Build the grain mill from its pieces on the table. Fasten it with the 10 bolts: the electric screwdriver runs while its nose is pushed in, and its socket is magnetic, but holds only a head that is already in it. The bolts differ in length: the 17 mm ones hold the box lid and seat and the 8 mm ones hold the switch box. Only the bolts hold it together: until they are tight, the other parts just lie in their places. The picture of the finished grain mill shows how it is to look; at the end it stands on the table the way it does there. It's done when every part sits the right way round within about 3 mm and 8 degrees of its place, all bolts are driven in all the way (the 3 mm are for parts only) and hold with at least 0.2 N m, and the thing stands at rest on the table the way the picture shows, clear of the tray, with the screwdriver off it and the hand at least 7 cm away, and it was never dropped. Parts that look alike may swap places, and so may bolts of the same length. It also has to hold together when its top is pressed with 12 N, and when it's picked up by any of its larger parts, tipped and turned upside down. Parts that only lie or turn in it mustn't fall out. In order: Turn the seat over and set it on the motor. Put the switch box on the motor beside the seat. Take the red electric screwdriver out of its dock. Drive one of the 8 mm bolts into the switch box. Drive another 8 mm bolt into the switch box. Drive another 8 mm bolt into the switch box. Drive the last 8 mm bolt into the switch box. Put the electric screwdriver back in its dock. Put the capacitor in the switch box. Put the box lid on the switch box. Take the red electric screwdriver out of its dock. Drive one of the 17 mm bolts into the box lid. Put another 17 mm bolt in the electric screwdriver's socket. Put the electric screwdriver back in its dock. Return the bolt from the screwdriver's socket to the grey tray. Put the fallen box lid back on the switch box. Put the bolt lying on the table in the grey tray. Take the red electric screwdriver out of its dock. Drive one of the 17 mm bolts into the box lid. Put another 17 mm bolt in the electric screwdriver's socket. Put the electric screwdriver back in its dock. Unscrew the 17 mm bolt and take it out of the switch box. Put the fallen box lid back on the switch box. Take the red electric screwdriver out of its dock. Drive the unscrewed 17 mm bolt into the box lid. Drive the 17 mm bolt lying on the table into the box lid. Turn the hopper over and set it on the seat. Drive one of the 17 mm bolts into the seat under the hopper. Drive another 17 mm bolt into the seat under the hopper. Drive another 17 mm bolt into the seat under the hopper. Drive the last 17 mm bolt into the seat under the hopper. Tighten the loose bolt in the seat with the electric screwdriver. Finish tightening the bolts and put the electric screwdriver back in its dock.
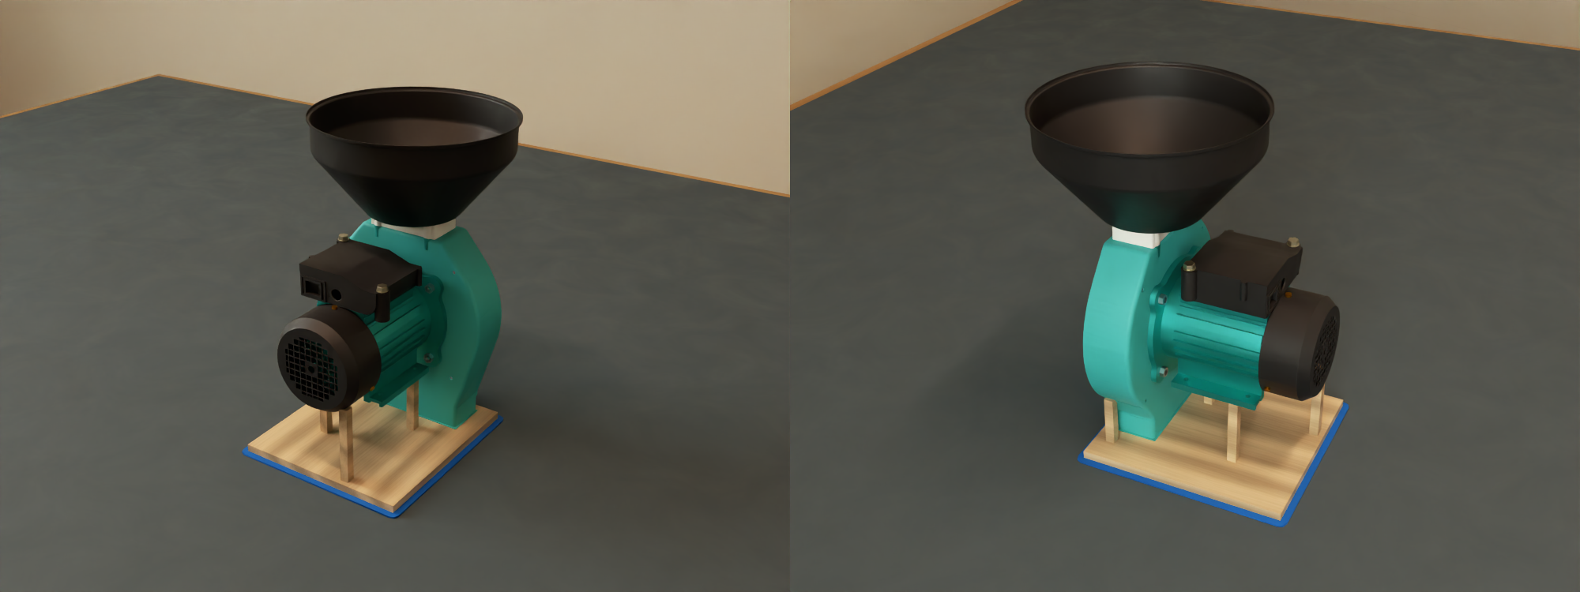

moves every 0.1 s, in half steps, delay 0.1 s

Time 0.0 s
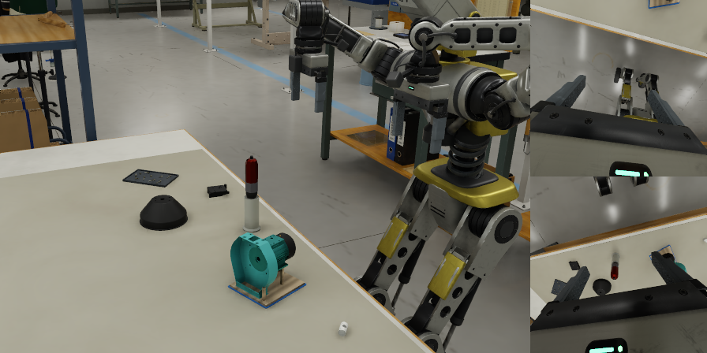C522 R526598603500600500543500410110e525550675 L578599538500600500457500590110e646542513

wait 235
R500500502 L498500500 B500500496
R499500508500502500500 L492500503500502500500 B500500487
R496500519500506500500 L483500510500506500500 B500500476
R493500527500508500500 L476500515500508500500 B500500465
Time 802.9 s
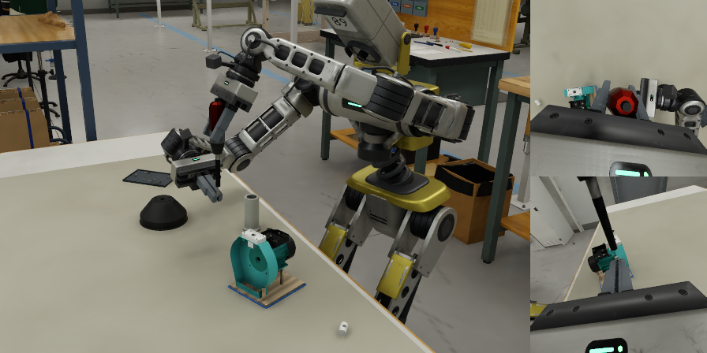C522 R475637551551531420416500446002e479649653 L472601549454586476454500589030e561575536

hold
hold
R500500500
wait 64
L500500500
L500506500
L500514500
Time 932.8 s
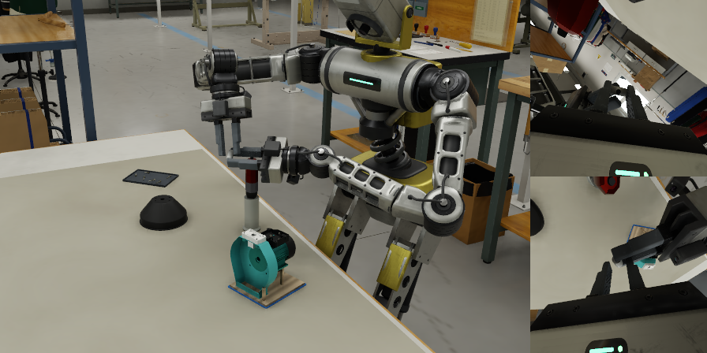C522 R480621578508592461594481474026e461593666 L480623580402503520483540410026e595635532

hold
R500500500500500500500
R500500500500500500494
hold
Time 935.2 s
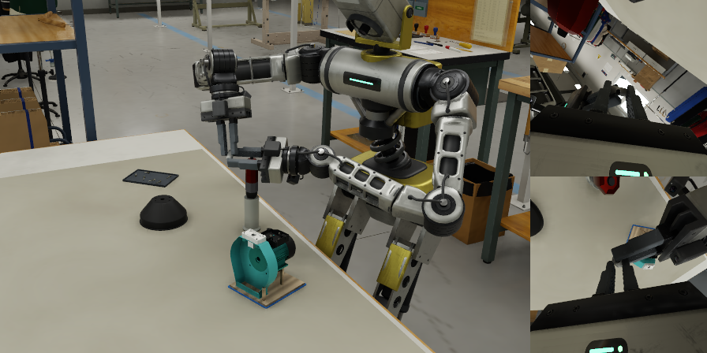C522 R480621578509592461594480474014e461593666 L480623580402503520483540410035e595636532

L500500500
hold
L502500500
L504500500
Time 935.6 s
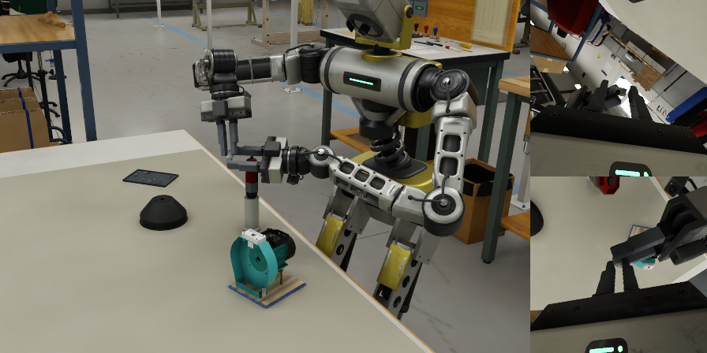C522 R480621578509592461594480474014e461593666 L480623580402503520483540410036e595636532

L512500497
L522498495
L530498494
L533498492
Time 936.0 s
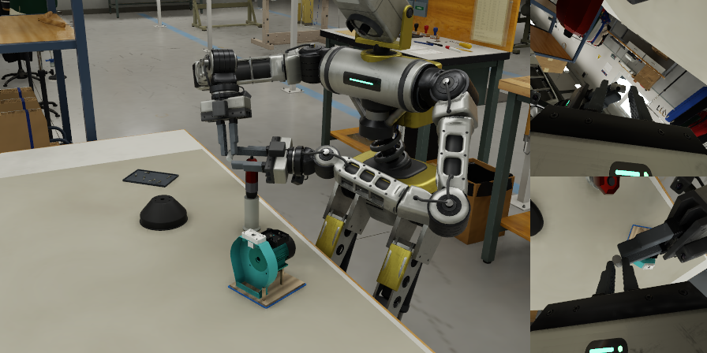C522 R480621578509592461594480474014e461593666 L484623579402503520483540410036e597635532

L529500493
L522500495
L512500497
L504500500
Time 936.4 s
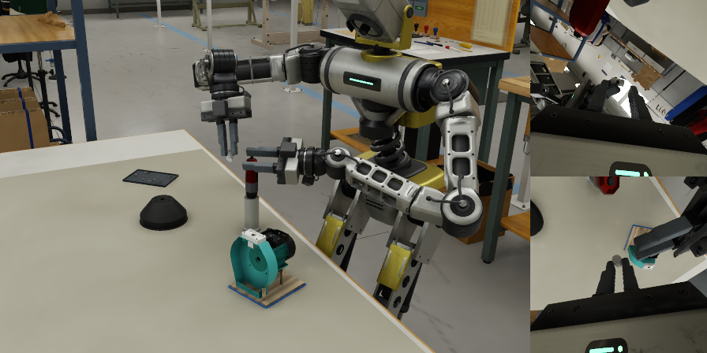C522 R480621578509592461594480474014e461593666 L490623577402503520483540410036e604635530

hold
hold
L500500500
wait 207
Re500492502
Re499472506
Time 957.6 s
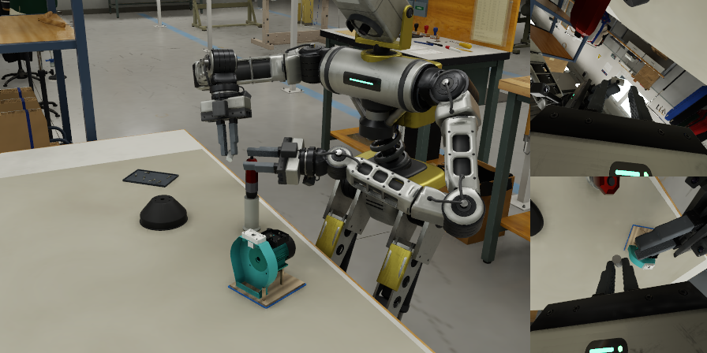C522 R480621578509592461594480474014e461593667 L490623577402503520483540410036e604634530

Re497456510
R500500500e497450512
Re499450510 Le498506498
Re503450508
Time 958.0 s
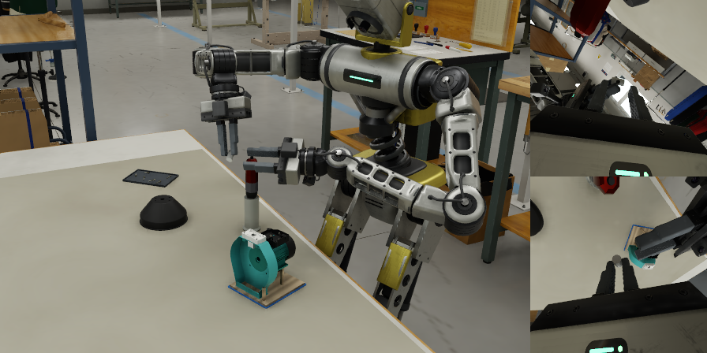C522 R480621578509592461594480474014e460585668 L490623577402503520483540410036e605634531

Re505452507
Re505450505
Re506452503
Re510452501
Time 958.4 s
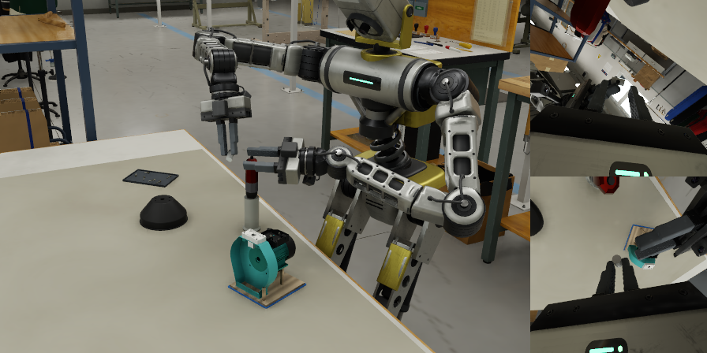C522 R480621578509592461594480474014e461574670 L490623577402503520483540410036e604635530

Re512454501
hold
Re502486500
hold
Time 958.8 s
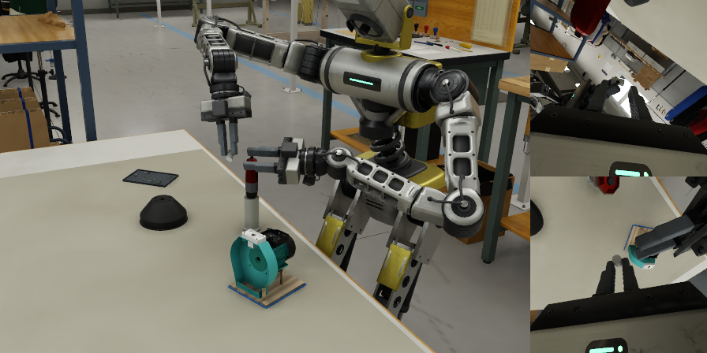C522 R480621578509592461594480474014e463565670 L490623577402503520483540410036e604635530

L500500500
R500502500
hold
hold
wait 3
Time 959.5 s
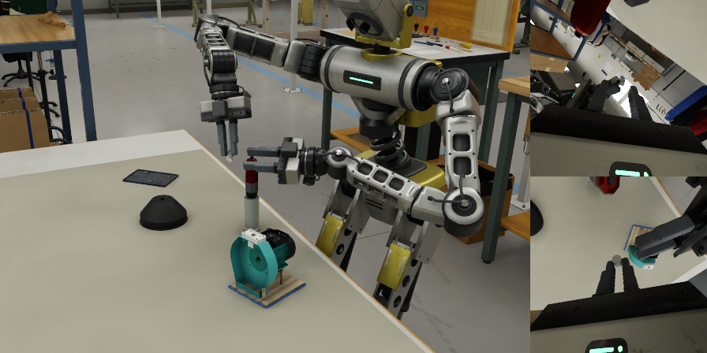C522 R480621578509592461594480474014e463565670 L490623577402503520483540410036e605635531

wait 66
R502500498498498500500 L504500498
R505504491496492502500 L511500491
R510508481495486505500 L521502477504500498500
R518512466489478507500 L538504461507500495500
R525516455483468512500 L552504450511498493500
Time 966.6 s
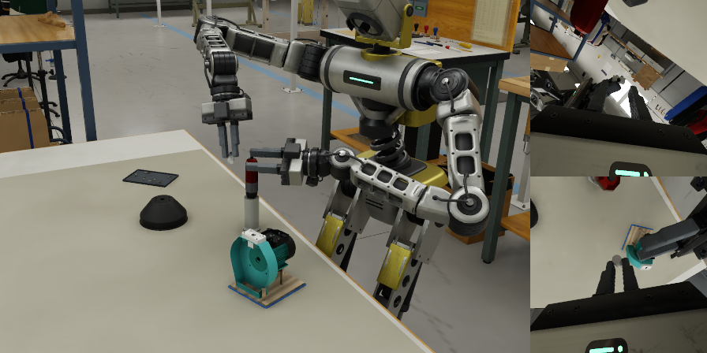C522 R481622576509591459596481480014e463565669 L492623575402504520483541410036e608633529

R530520444480462514500 L561506440515496490500
R531524440478458517500 L567506434523496487500
R533524438476458517500e501520460 L570506431530494484500
R533522438474460519500 L570508431536492480500
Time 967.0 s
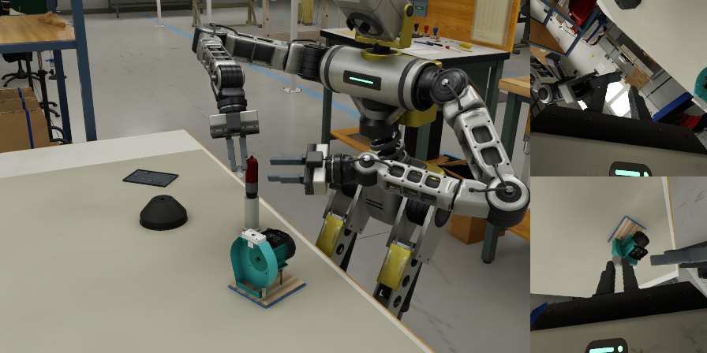C522 R488627562514585448599493514014e462571658 L507624560402510518490556418036e631620523

R533522440474460521500 L569508433539490475500
R533522440474462521500 L565506436543488475500
R531522442474464521500 L558510443543486475500
R528518446476468521500e507518461 L548510450541484475500
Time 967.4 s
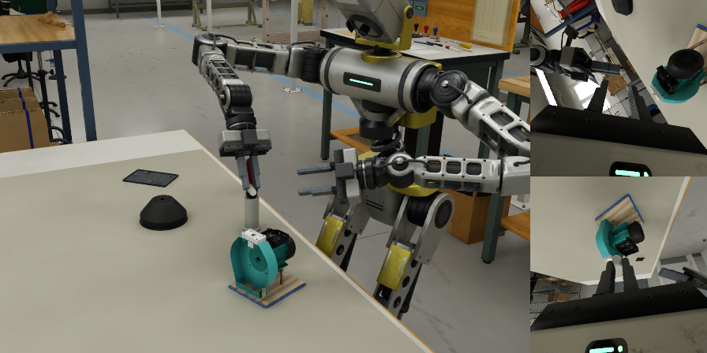C522 R495632550518577439591511540014e463575651 L521626547404521516507577436036e644606522

R523514457480476518500 L538506461534486480500
R520512467484480516500 L529504470526488485500
R517512470488482514500 L525504475523488487500
R515510470487484512500 L525506475523488487500
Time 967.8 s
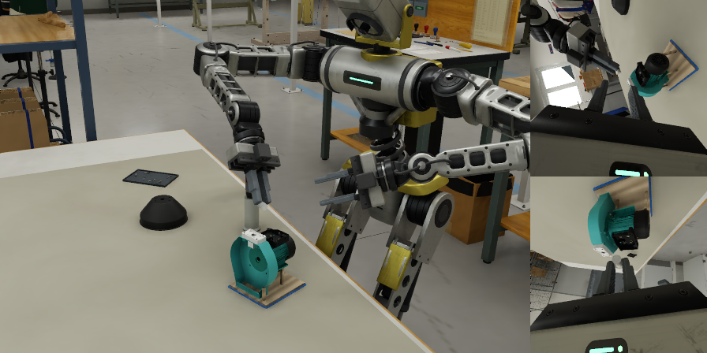C522 R501636539521569431577532556014e465580642 L531628537406533512527589462036e652590524

R520512465484482514500 L533508470532484482500
R522514461480478518500 L542506461544478477500
R518512468484482516500 L544506461545472475500
R512506478491490511500 L542508461545470475500
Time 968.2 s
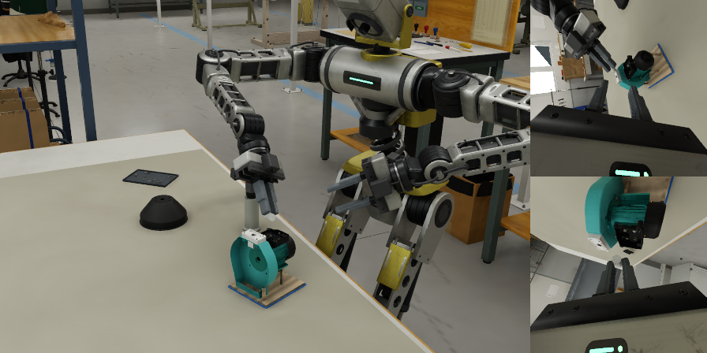C522 R505638532524564427565546561014e467583637 L537629531410542509541590487036e657587527

R505502491496496504500 L540508461546468476500
L540506461544466477500
R500500500 L538506465542464477500
L538508465540462477500
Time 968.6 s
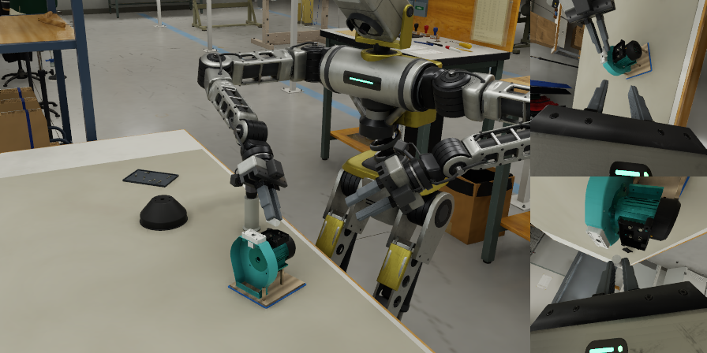C522 R506639529524562425559552562014e468584635 L548630521419558504556576534036e662583532

L536508466538460479500
L534506468538458479500
L534506468536458480500
L534506468534456480500
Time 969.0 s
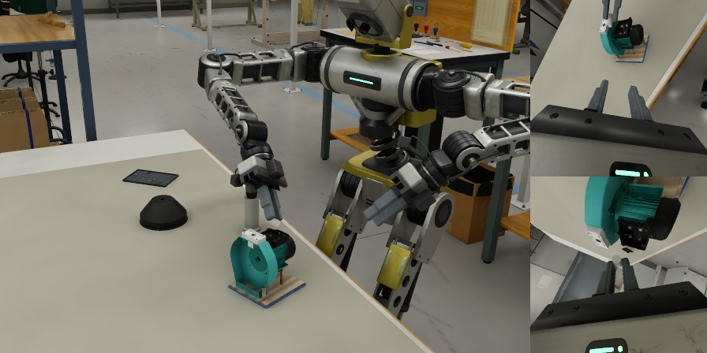C522 R506639529524562425560552562014e468584635 L555632515427569500551555566036e663582534

L534506468534454482500
L533506470532452482500
L533506470530450482500
L531504472528450483500
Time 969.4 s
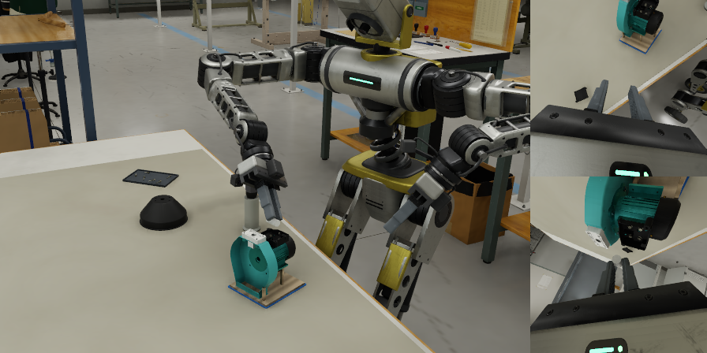C522 R506639529524562425560551562014e468584635 L563633507440580495525525594036e663581534

L531504472524448483500
L531506474524448483500
L531504472522446485500
L531504472520444486500
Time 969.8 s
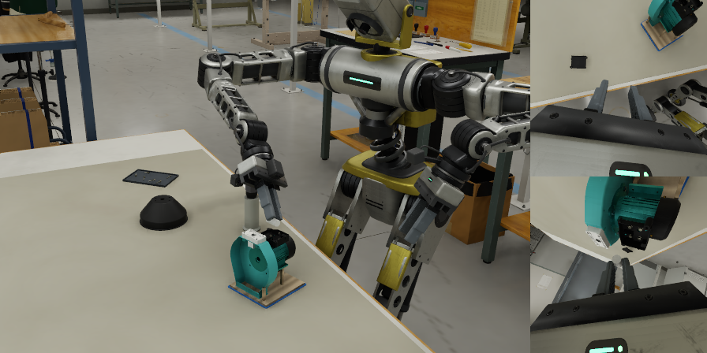C522 R506639529524562425560551562014e468584635 L570634501453588491493507600036e663581533

L531504474518444486500
L531504474516444486500
L529502476513442488500
L529502476511440489500
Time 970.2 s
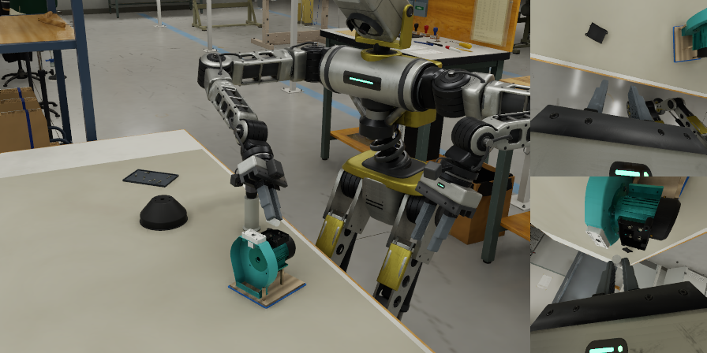C522 R506639529524562425560551562014e468584635 L577635494469594486446495584036e660582531

L529504476509440489500
L527504475507442489500
L525502477505446489500
L522502481503452492500
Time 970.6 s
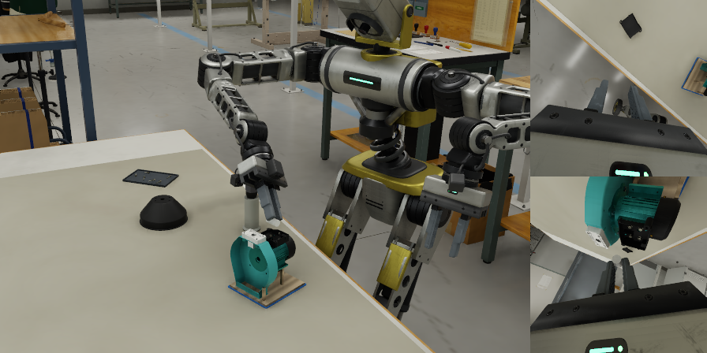C522 R506639529524562425560551562014e468584635 L583636490483597482417496556036e658584529

L517500488501466494500
L511500491502480496500
L505500495500490498500
hold
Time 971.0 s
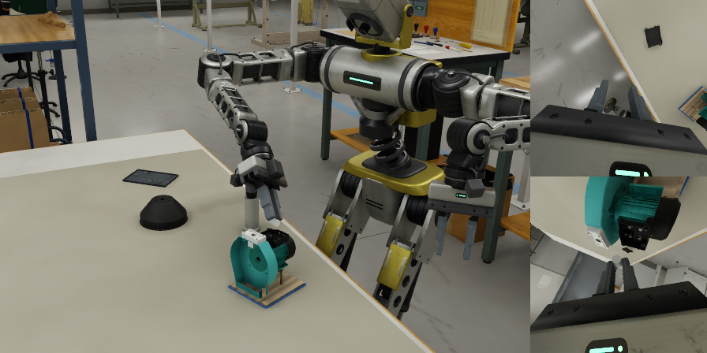C522 R506639529524562425560551562014e468584635 L587636486494598480405500531036e656585527

hold
hold
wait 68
R498506502
R498516502498498500500
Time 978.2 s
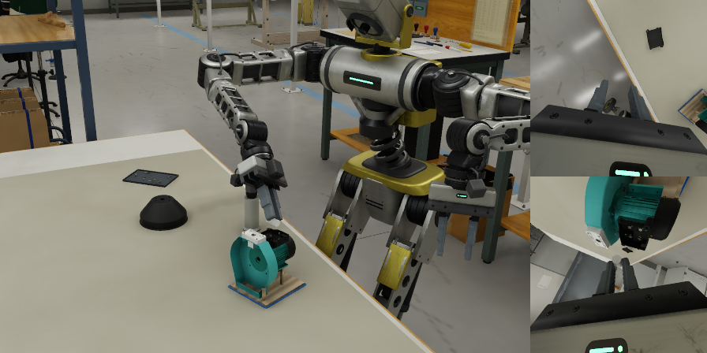C522 R506639529524562425560552562014e468585635 L587636486494598480405500530036e656585527

R498524502
R496530502500498500500
R496530504e502508498
R500524502
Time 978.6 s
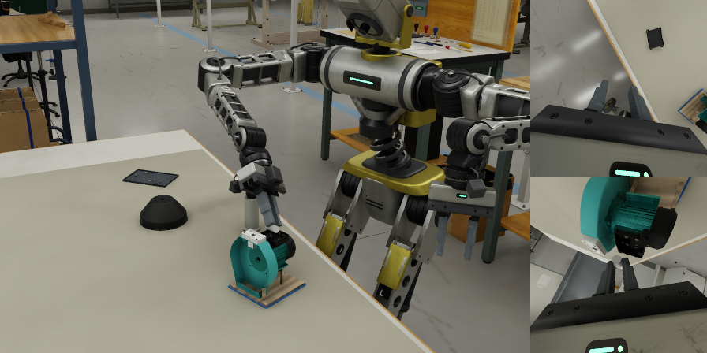C522 R506645530525561425559552562014e468588635 L587636486494598480405500531036e656584527

R502516500
R502510498
R504504496
R505502495
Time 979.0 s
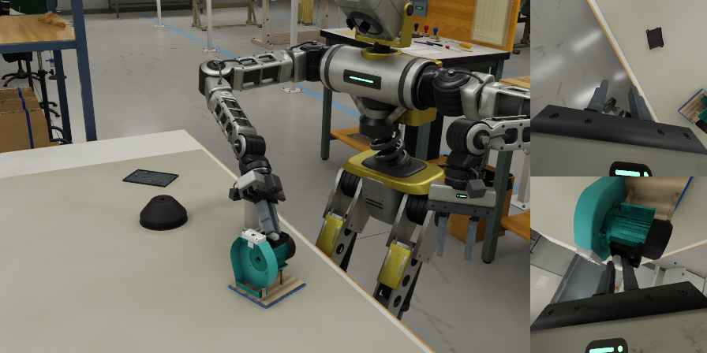C522 R506648530525562425559552562014e468589634 L587636486494598480405500531036e656584527

R504500496
R504498496
hold
hold
hold
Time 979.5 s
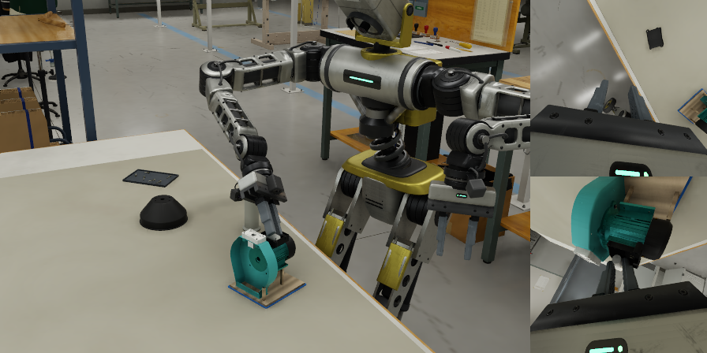C522 R507648530525562425559552563014e468589634 L587636487494598480405500530036e656584527

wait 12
R502500496
R500500498
R500502498
R498504500
R498506500500500498500
R498508500502500498500
R500508500502500498500
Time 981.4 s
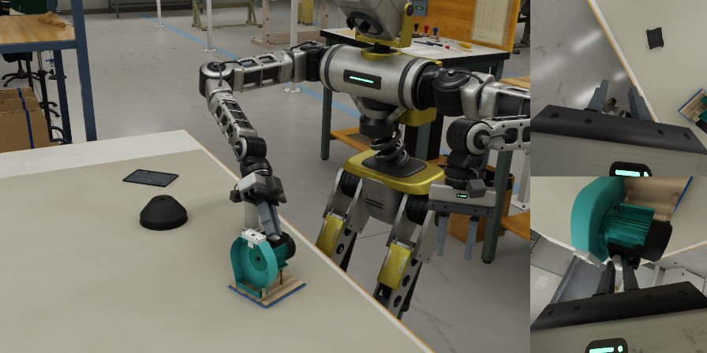C522 R506649530526561425559551562014e468590634 L587636486494598480405500530036e656584527

R500506500502500498500
hold
R498504500502500500500
hold
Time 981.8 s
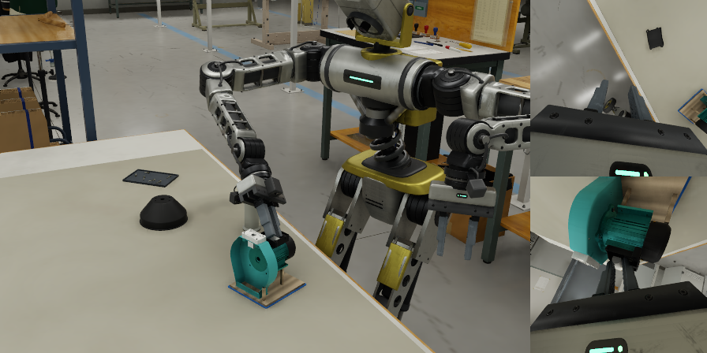C522 R507650530527562426560550563014e468589633 L587636486494598480405500530036e656584527

hold
hold
hold
hold
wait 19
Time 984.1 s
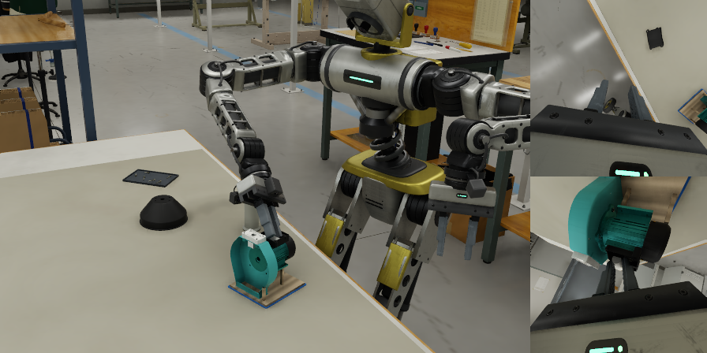C522 R507650530527562426560550563014e469589633 L587636486494598480405500530036e656584527

hold
hold
hold
hold
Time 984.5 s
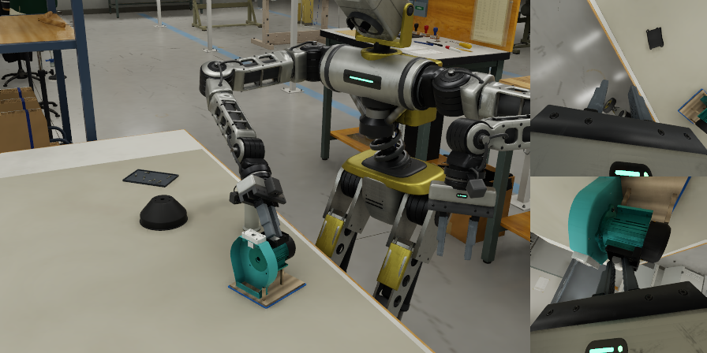C522 R507650530527562426560550563014e469589633 L587636486494598480405500530036e656584527

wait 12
R498502500
hold
hold
hold
R498502500502500500515
R498502500502500500504
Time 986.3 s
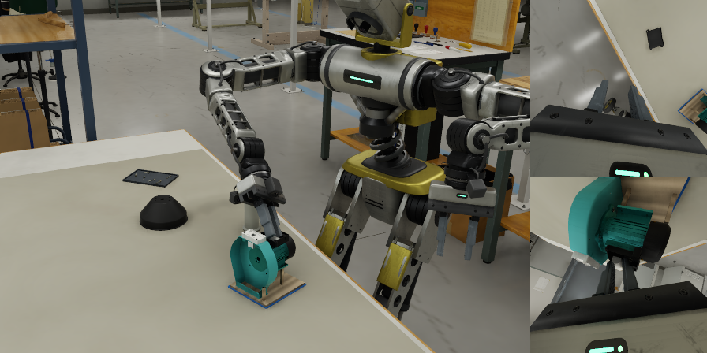C522 R506649529527562426560550563027e468589633 L587636486494598480405500531036e656584527

R504508504502500500494
hold
R502504502502500500497
R502502502
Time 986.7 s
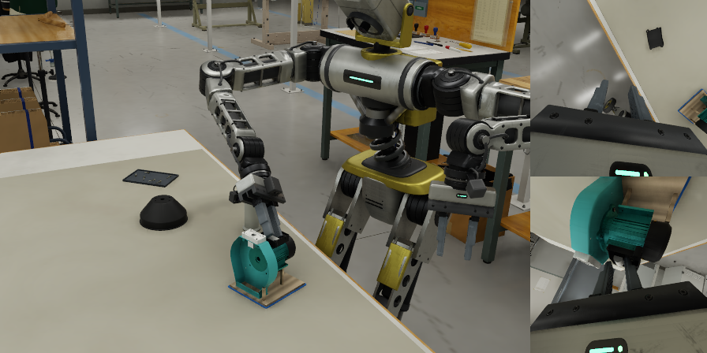C522 R506649530527562426560549563020e468589633 L587636486494598480405500531036e656584527

R504496504
R505486507
R503476512
R498472518
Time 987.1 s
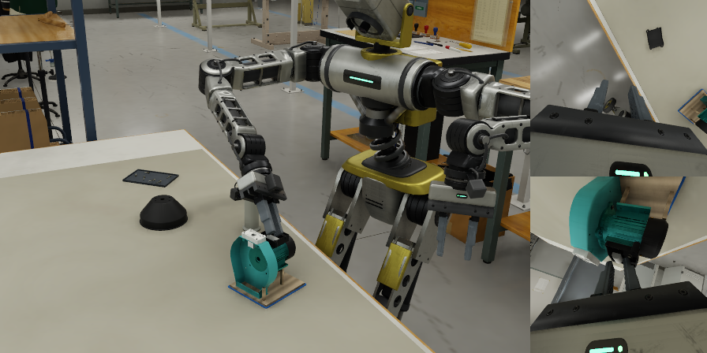C522 R507647531527562427560549563017e468587635 L587636486494598480405500531036e656584527

R496472519
R496478515
R499486510
hold
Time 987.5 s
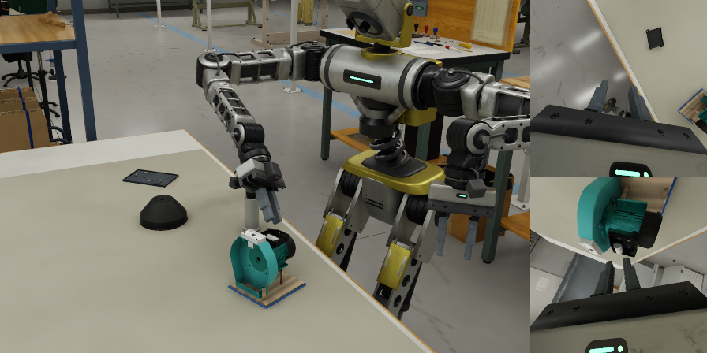C522 R506642535527563427560549563017e466585638 L587636486494598480405500531036e656584527

R500498500
hold
hold
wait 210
R502498500498500502500
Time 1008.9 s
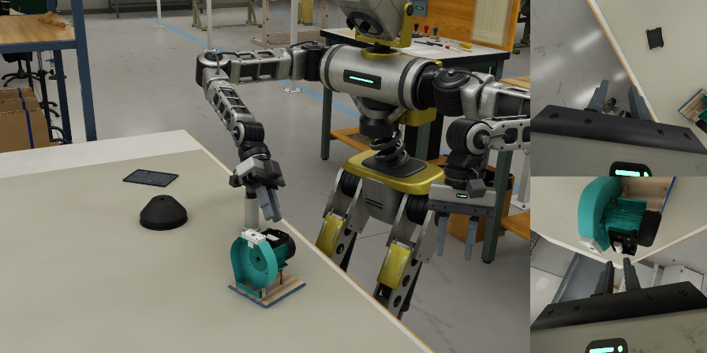C522 R506642535527562427560549563017e466584639 L587636486494598480405500531036e656584527

R507494495498502504500
R517492490501506508500
R530492482500510514500
R539498475498512520500
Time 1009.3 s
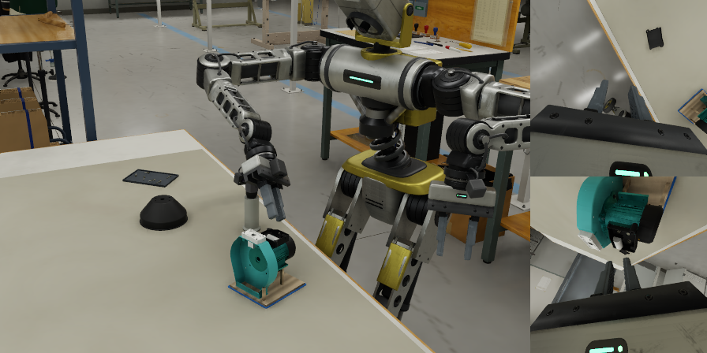C522 R510640533519564425559553561017e467586636 L587636486494598480405500530036e656584527

R549506470499516524500e531522442
R549514470499518524500 Le500506500
R543520475498516520500
R532520482498510516500
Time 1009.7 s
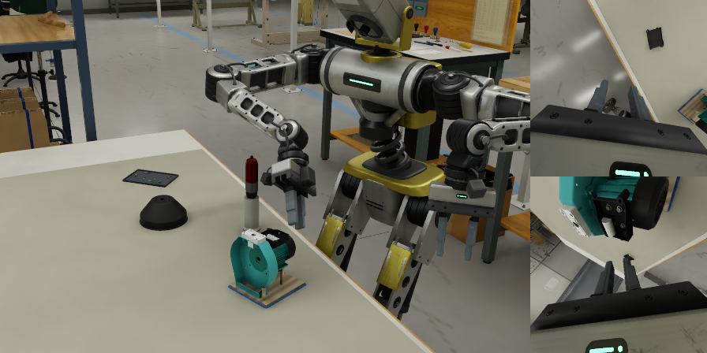C522 R520643526499564423556564553017e475591622 L587636486494598480405500531036e656585527

R521522489499506510500
R511512493499504506500
R504506498500502502500
hold
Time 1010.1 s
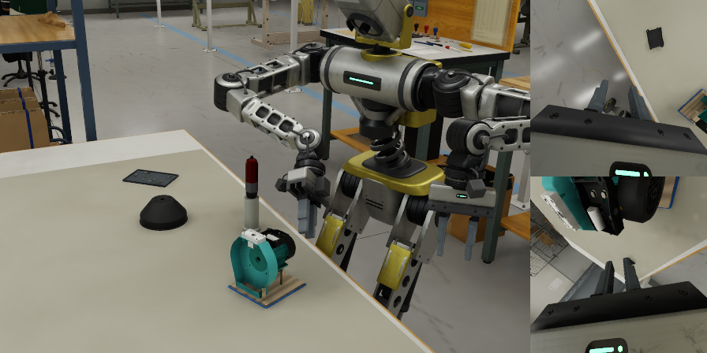C522 R523646525493564423554567551017e479594618 L587636486494598480405500531036e656585527

hold
hold
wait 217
L496502498500498500500
L489510495498496500500
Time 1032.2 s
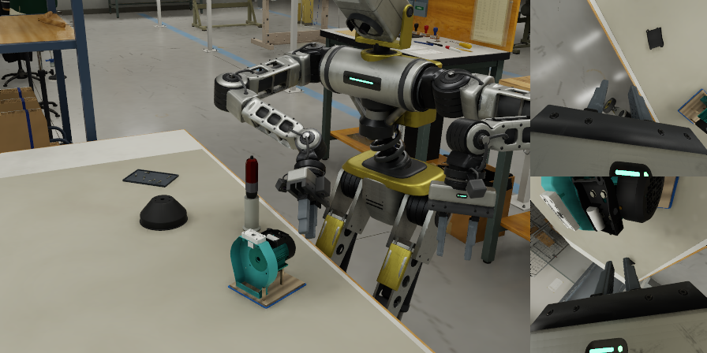C522 R523646525493564423554567551017e479594618 L587636486494598480405500530036e656585527

L479520490496492498507
L466532484492486499500
L453544479488482499507
L443554479486478500500e444530468
